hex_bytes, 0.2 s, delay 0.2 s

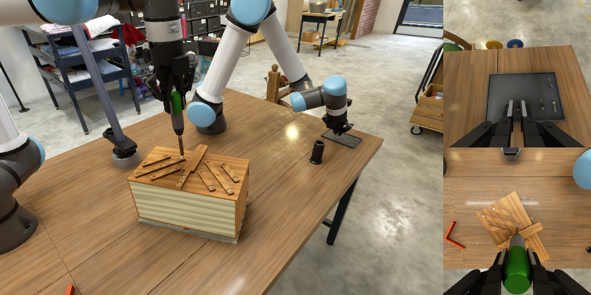R -124 261 583, 1 100 0, 70 0 72, 31. L 490 571 940, 37 87 33, 67 0 -74, 10. Camera 619, -1 57 82, 100 3 0

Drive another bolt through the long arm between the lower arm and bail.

82D7F3835800800800C05800800800800800800E1A
